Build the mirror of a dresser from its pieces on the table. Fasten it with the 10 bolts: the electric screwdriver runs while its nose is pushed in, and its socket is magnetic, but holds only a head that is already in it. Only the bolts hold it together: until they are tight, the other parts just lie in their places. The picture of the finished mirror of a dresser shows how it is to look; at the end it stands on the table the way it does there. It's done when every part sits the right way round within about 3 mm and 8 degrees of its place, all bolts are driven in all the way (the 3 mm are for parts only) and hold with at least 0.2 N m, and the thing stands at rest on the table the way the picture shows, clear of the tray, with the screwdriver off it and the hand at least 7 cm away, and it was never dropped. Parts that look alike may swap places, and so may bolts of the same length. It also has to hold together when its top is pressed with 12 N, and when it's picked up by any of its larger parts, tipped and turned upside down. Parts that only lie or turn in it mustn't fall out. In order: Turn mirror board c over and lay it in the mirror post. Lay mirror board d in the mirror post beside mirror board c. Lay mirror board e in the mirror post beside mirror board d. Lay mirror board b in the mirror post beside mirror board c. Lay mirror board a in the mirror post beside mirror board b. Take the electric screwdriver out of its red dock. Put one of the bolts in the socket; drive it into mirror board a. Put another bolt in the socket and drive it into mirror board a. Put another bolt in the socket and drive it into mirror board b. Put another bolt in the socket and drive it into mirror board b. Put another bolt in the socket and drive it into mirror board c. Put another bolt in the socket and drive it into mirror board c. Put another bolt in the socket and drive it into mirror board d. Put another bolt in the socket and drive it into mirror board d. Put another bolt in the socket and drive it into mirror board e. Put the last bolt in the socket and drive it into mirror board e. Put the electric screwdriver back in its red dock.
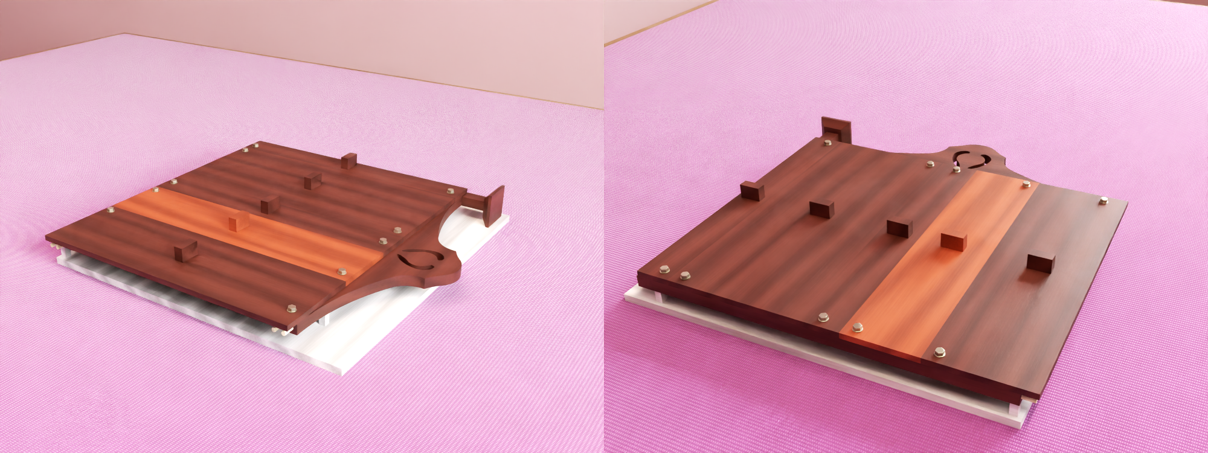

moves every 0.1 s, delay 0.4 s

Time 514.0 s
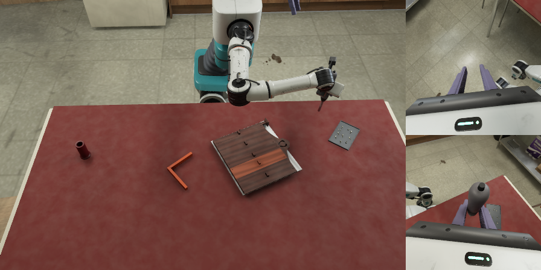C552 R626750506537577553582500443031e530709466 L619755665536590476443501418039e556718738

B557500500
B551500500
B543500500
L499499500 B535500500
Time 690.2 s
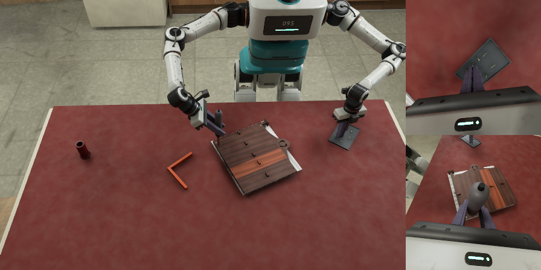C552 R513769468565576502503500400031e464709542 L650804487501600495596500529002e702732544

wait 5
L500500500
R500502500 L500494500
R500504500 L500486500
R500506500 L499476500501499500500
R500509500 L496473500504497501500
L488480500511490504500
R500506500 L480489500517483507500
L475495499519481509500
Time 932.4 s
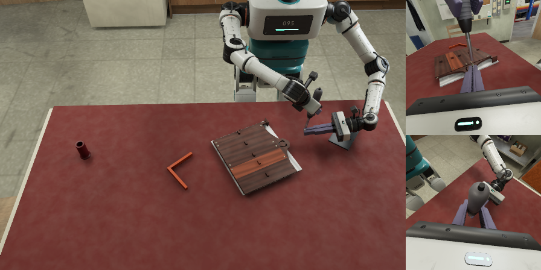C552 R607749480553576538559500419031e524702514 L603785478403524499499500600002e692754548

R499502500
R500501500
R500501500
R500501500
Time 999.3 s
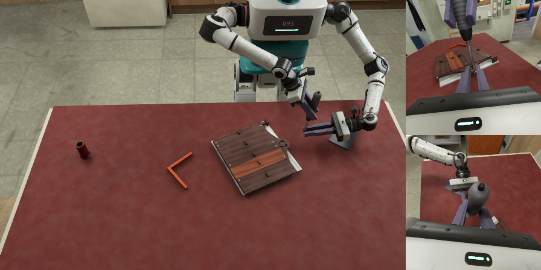C552 R607754476561577481472500404031e502683522 L603785478403524499499500600010e692755549

R484499486500502500500 L522495502500498490500
R485500474500504500500 L528495505500497482506
R485502463500506500500 L533495506501497476500
R485503457500507500500 L536495507502496473507
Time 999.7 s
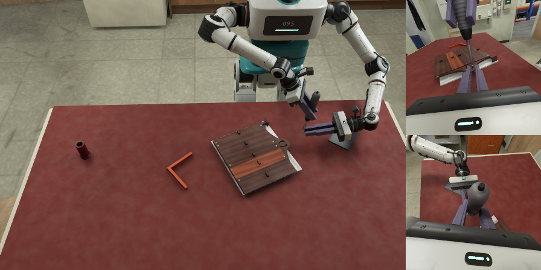C552 R605753475561577481472499404031e501683522 L605785478403525498498500600014e693754549

R486504454500507500500 L538494508502495472500
R486504454499507500500 L539493509503496471506
R487505455499507500500 L540492508504496471500
R488506458499507500500 L539492508504496472505
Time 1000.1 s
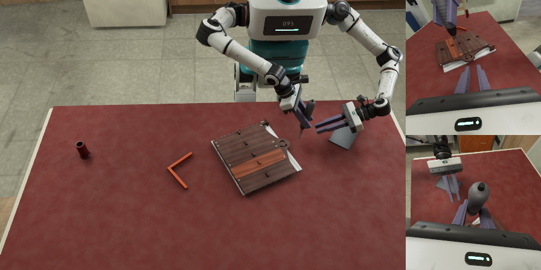C552 R599754462560577478465500406031e499686522 L618782481415552494494500600027e703743552

R491513471499505500500 L536492508503496475500
R495518484 L531492507503497478500
R498517493 L523494505503498484500
R500512498 L514497504503499490500
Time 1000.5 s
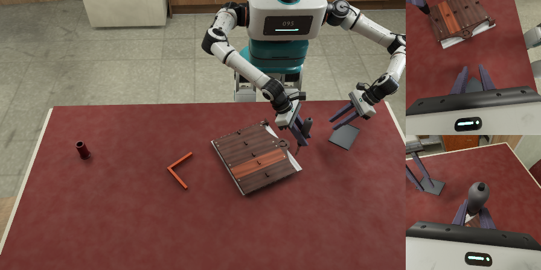C552 R593757442558577472456500410031e504694518 L636779484446584492486500599038e710729554

R501506500 L506499503
R500501501500501500500 L501499501501500499505
L500500500
R500498501500500500500
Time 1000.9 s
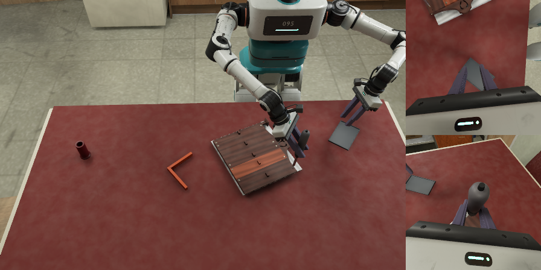C552 R591764436557576470453499412031e508700516 L648776487472596494482501598038e710722551

R500499500
L500500500500500500497
hold
R500499501
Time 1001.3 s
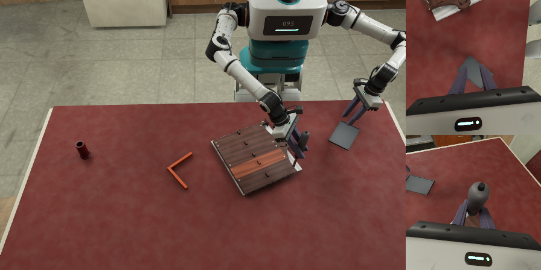C552 R591765436557576469453499412031e508701516 L649775487474596495481500598038e709722550

hold
hold
hold
hold
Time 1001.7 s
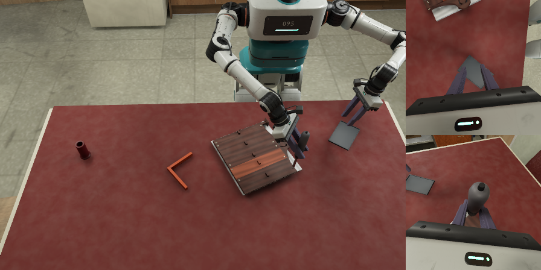C552 R591765436557577469453499412031e508701515 L649775487474596495481500598043e709722550

hold
hold
hold
hold
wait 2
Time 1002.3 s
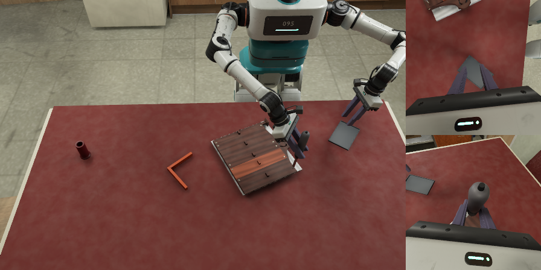C552 R591765436557577469453499412031e508701516 L649775487474596495481500598040e709722550

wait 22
R500499500
R500500500
hold
R501500500
R501501500
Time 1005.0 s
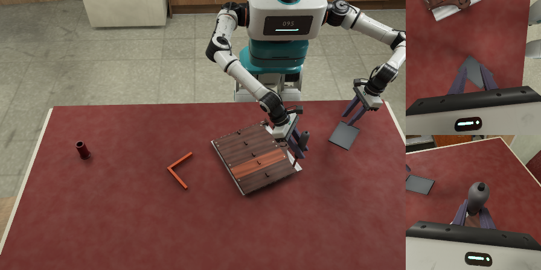C552 R591765436557577469453499412031e508701516 L649775487474596495481500598040e709722550

R500502500
R500501500
R500501500
hold
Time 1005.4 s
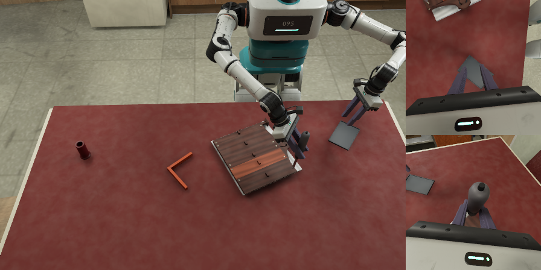C552 R591766436557577469453499412031e509701515 L649775487474596495481500598040e709722550

R500500500
R500500500
R499501500
R499502500
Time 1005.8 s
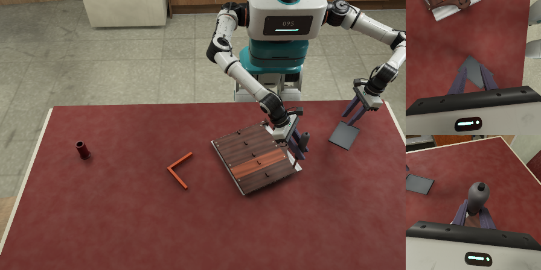C552 R591767436557577469453499412031e509702515 L649775487474596495481500598040e709722550

R500503500
hold
hold
hold
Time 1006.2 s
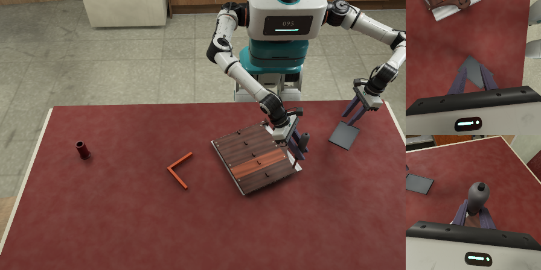C552 R591768435557577469453499412031e509702515 L649775487474596495481500598040e709722550

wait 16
R500500500
R500503501
R500505501
R500507500
R500509500
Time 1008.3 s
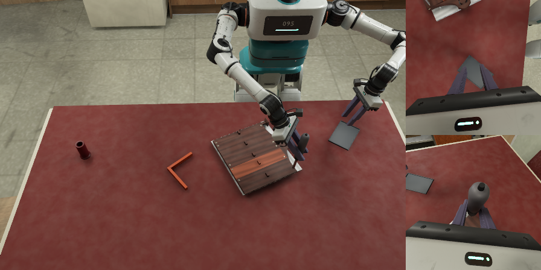C552 R591768435556577469453500412031e509703515 L649775487474596495481500598040e709722550

hold
hold
hold
R500507500
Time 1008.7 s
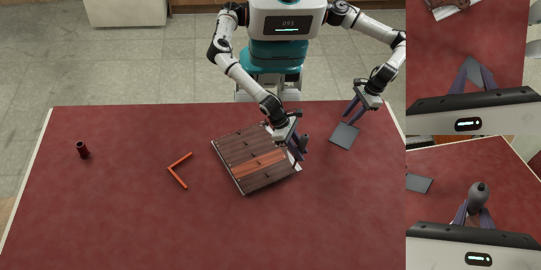C552 R591769436556577469453499412031e509703515 L649775487474596495481500598040e709722550

hold
hold
hold
R500507500
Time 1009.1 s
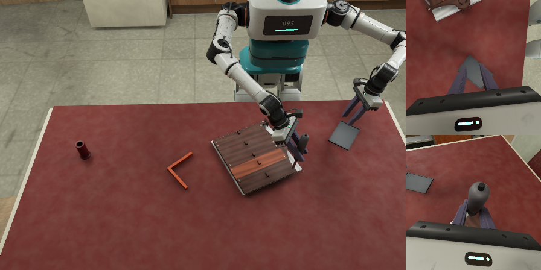C552 R591770436556577469453499412031e509703515 L649775487474596495481500598040e709722550

hold
hold
hold
hold
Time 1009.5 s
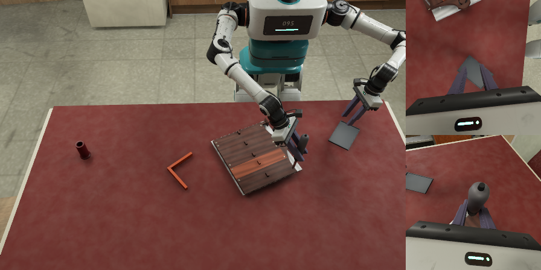C552 R591770436556577469453499412031e509704515 L649775487474596495481500598040e709722550

R500507500
hold
hold
hold
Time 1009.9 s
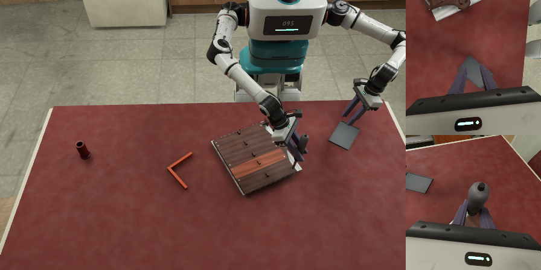C552 R591770436557577469453499412031e509704515 L649775487474596495481500598040e709722550

hold
R500507500
hold
hold
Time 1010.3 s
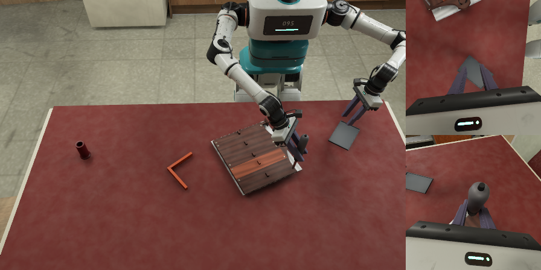C552 R591770436557577469453499412031e509704515 L649775487474596495481500598040e709722550

hold
hold
hold
hold
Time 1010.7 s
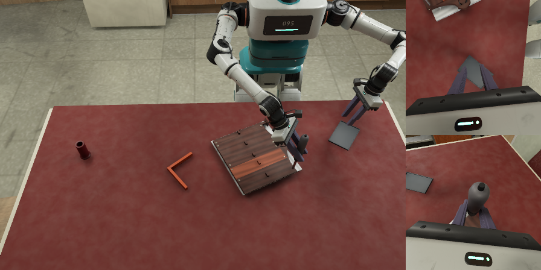C552 R591770436557577469453499412031e509704515 L649775487474596495481500598040e709722550

hold
hold
hold
hold
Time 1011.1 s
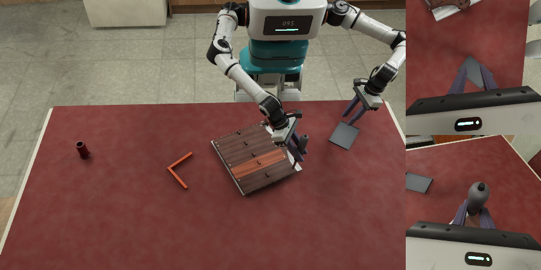C552 R591770436557577469453499412031e509704515 L649775487474596495481500598040e709722550

R500506500
hold
hold
hold
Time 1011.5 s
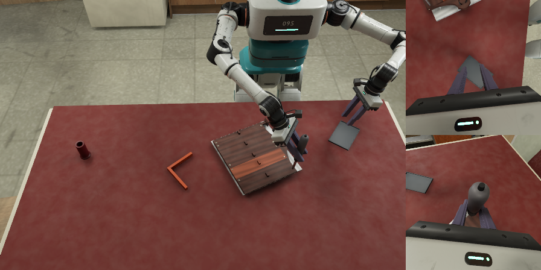C552 R591770436557577469453499412031e509704515 L649775487474596495481500598040e709722550

hold
hold
hold
hold
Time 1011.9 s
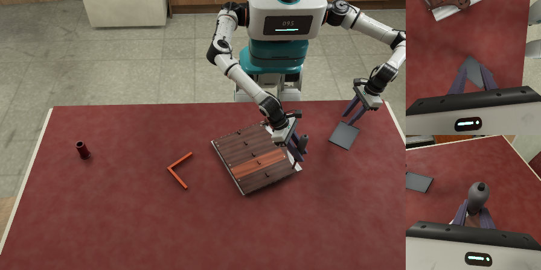C552 R591771436557576469453499412031e509704515 L649775487474596495481500598040e709722550

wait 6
R500504500
R500501500
R500500501500498500500
R500501501500497500500
R500501501500496500500
R501501501500496500500
R501500500500497500500
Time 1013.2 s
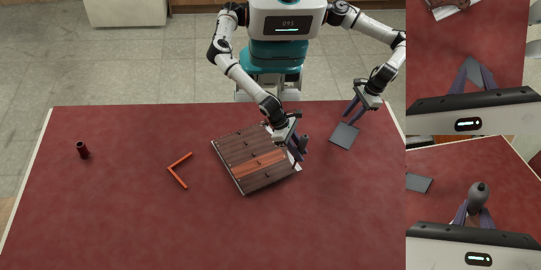C552 R591770436557577469453499412031e509704515 L649775487474596495481500598040e709722550

R500498500
R500494500
R500490500
R500485500
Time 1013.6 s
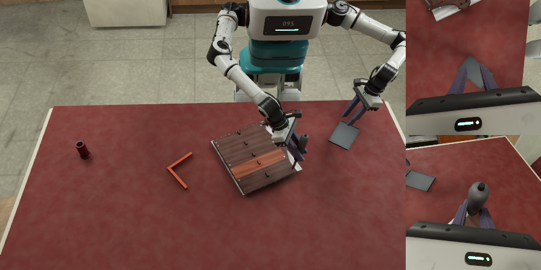C552 R591770436558576472457499410031e509705515 L649775487474596495481500598040e709722550

R500485500
R500489500
hold
hold
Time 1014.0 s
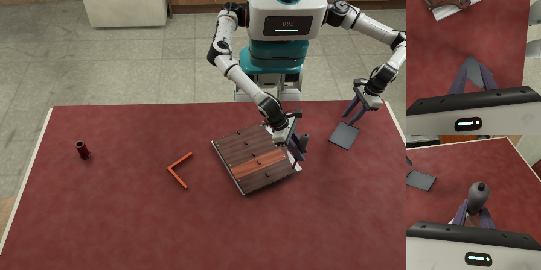C552 R592768436559576473459499409031e509705515 L649775487474596495481500598040e709722550

hold
hold
hold
hold
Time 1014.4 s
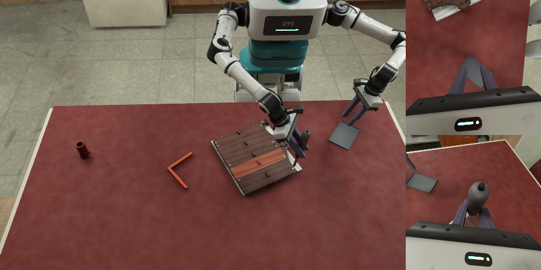C552 R592764436559576473459499409031e509703515 L649775487474596495481500598040e709722550

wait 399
R500497500
R500491500
R497484502
R489477508
R480476513500502500500
R469484520500503500500
R462493525501503500500
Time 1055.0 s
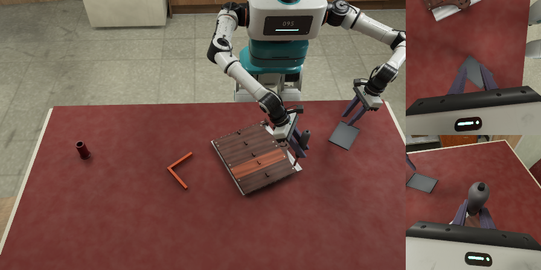C552 R592763436559576473459499409031e509702515 L649775487474596495481500598040e709722550

R459498527501503500500
R458498527500503500500
R458498527501503500500
R458499527501504500500
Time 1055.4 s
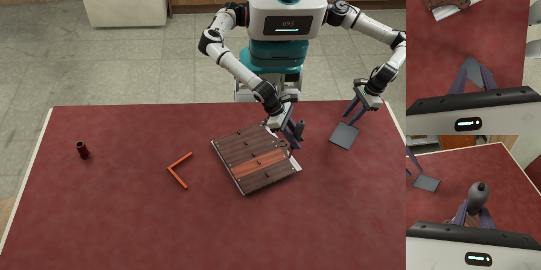C552 R585755440558576471457499410031e498694520 L649775487474596495482500598040e709722550

R458500527501504500500
R459499527501503500500
R458499527501503501500e469502536
R458500527500504501500
